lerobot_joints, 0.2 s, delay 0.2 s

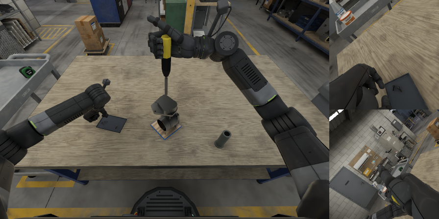R joints 62 27 -44 94 121 -48 43, 449 47 1233, -57 82 0, 82 57 -1, 0, tips 66 95 80, 22 48 75, 5 45 76, -11 44 76, -29 47 75. L joints 53 47 -65 96 37 -101 125, 485 332 844, 8 -14 -99, -14 -98 13, 6, tips 17 -32 106, 18 -63 108, 7 -43 74, -10 -40 66, -21 -39 60. Torso joints 326. Base. Head 0 50. Camera 79 1 1412, 63 0 -78, 0 -100 0
{"right_j1.pos": 62.0, "right_j2.pos": 27.2, "right_j3.pos": -43.6, "right_j4.pos": 94.1, "right_j5.pos": 120.7, "right_j6.pos": -48.0, "right_j7.pos": 43.4, "right_grip.pos": 0, "right_thumb_x.pos": 65.9, "right_thumb_y.pos": 94.7, "right_thumb_z.pos": 79.6, "right_index_x.pos": 21.9, "right_index_y.pos": 48.1, "right_index_z.pos": 75.5, "right_middle_x.pos": 4.9, "right_middle_y.pos": 45.2, "right_middle_z.pos": 75.7, "right_ring_x.pos": -11.5, "right_ring_y.pos": 44.2, "right_ring_z.pos": 75.6, "right_little_x.pos": -28.9, "right_little_y.pos": 46.8, "right_little_z.pos": 75.1, "left_j1.pos": 53.1, "left_j2.pos": 47.0, "left_j3.pos": -64.8, "left_j4.pos": 95.6, "left_j5.pos": 37.4, "left_j6.pos": -101.5, "left_j7.pos": 125.2, "left_grip.pos": 6, "left_thumb_x.pos": 17.3, "left_thumb_y.pos": -31.6, "left_thumb_z.pos": 106.4, "left_index_x.pos": 18.1, "left_index_y.pos": -62.6, "left_index_z.pos": 107.7, "left_middle_x.pos": 6.5, "left_middle_y.pos": -43.1, "left_middle_z.pos": 74.1, "left_ring_x.pos": -9.8, "left_ring_y.pos": -40.0, "left_ring_z.pos": 66.2, "left_little_x.pos": -21.1, "left_little_y.pos": -39.0, "left_little_z.pos": 59.6, "t1.pos": 326.1, "forward.pos": 0.0, "left.pos": 0.0, "turn_left.pos": 0.0, "pan.pos": 0.0, "tilt.pos": 49.9}

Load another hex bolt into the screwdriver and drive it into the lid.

{"right_j1.pos": 62.2, "right_j2.pos": 27.3, "right_j3.pos": -43.7, "right_j4.pos": 94.0, "right_j5.pos": 120.5, "right_j6.pos": -48.2, "right_j7.pos": 43.4, "right_grip.pos": 0, "right_thumb_x.pos": 64.6, "right_thumb_y.pos": 95.6, "right_thumb_z.pos": 79.0, "right_index_x.pos": 22.0, "right_index_y.pos": 48.1, "right_index_z.pos": 72.2, "right_middle_x.pos": 5.0, "right_middle_y.pos": 45.3, "right_middle_z.pos": 71.7, "right_ring_x.pos": -11.6, "right_ring_y.pos": 44.7, "right_ring_z.pos": 72.2, "right_little_x.pos": -29.0, "right_little_y.pos": 47.1, "right_little_z.pos": 73.8, "left_j1.pos": 47.5, "left_j2.pos": 42.2, "left_j3.pos": -68.1, "left_j4.pos": 93.1, "left_j5.pos": 20.2, "left_j6.pos": -107.5, "left_j7.pos": 148.6, "left_grip.pos": 7, "left_thumb_x.pos": 17.2, "left_thumb_y.pos": -32.1, "left_thumb_z.pos": 106.4, "left_index_x.pos": 18.1, "left_index_y.pos": -62.5, "left_index_z.pos": 107.6, "left_middle_x.pos": 6.5, "left_middle_y.pos": -43.2, "left_middle_z.pos": 74.3, "left_ring_x.pos": -9.8, "left_ring_y.pos": -40.0, "left_ring_z.pos": 66.3, "left_little_x.pos": -20.9, "left_little_y.pos": -39.0, "left_little_z.pos": 59.6, "t1.pos": 326.2, "forward.pos": 0.0, "left.pos": 0.1, "turn_left.pos": 0.0, "pan.pos": 0.0, "tilt.pos": 49.9}
